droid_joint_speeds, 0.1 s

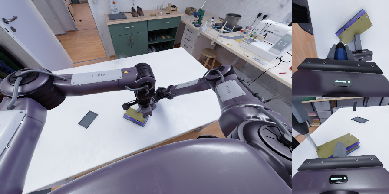R joints 75 41 -130 76 13 60 -124, 446 -81 46, -24 92 -30, 97 26 1, 0. L joints 92 -4 -96 93 -84 1 96, 367 -100 140, 2 0 -100, 100 0 2, 28. Torso joints 707. Base. Camera 123 -26 649, 56 -19 -81, -33 -95 0

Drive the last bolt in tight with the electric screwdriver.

[0.01, 0.01, 0.00, 0.01, 0.00, 0.00, 0.00, 0.96, 0.01, -0.01, 0.00, -0.01, -0.01, 0.01, 0.00, 1.00, -0.003, 0.000, 0.000, 0.00]
